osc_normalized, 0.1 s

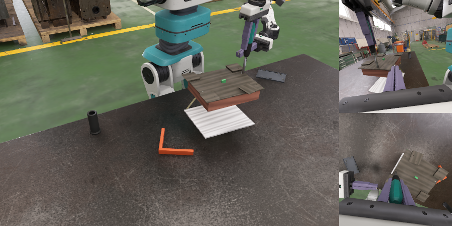R 490 -85 314, -7 0 -100, 3 -100 0, 27. L 399 11 214, 0 -99 -14, -100 0 0, 2. Base. Camera 1111 -1067 802, -60 54 -59, 67 74 0

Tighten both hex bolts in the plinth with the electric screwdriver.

[-0.010, 0.005, 0.001, 0.002, 0.000, -0.078, 1.00, 0.000, 0.000, 0.000, 0.000, 0.000, 0.000, 1.00, 0.000, 0.000, 0.000]
